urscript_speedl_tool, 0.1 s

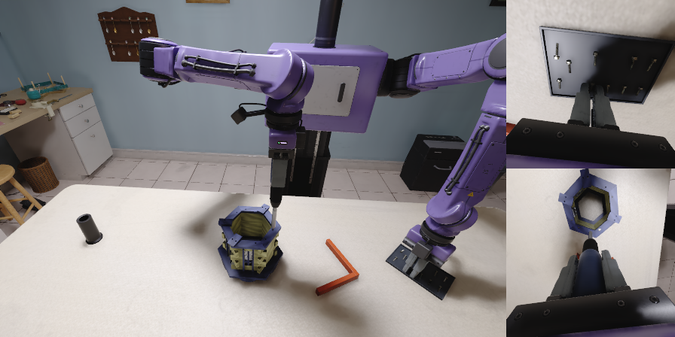R 59 310 435, 0 100 1, 7 -1 100, 35. L 447 602 400, -12 99 -8, 56 0 -83, 9. Base. Camera 620, 1 56 83, 100 -1 0

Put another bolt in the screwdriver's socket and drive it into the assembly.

speedl(in_tool([0.000, 0.000, 0.000, 0.00, 0.00, 0.00]), a=5) # right
rq_move(188) # right
speedl(in_tool([0.000, 0.000, 0.000, 0.00, 0.00, 0.00]), a=5) # left
rq_move(238) # left
set_base([0.000, 0.000, 0.00])
